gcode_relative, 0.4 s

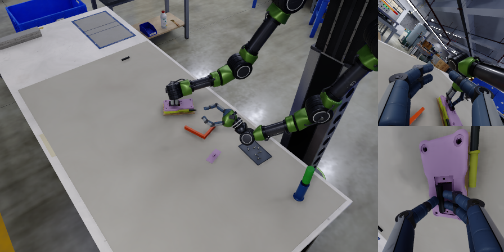R 498 -520 823, -17 -28 -95, 53 78 -32, 7, tips 0 -13 145, 12 11 146, -12 12 146. L 508 -236 949, 73 -65 22, -64 -53 56, 30, tips 0 24 146, 12 -23 147, -12 -23 147. Base. Camera 1228 566 1995, -42 -55 -73, -79 61 0

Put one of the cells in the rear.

T1 G91 G1 X0.0 Y0.1 Z-3.6 A0.0 B0.0 C0.0 S0.0
